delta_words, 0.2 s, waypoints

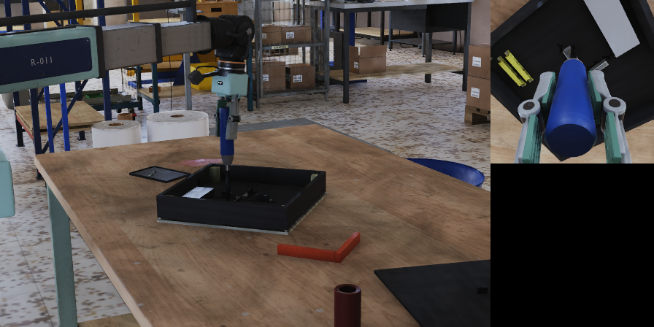R -54 387 1817, -11 99 -9, -61 1 80, 31. Base. Camera 583, -1 25 97, 100 2 0

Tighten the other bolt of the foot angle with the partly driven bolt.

R left 1 up 3 close 10
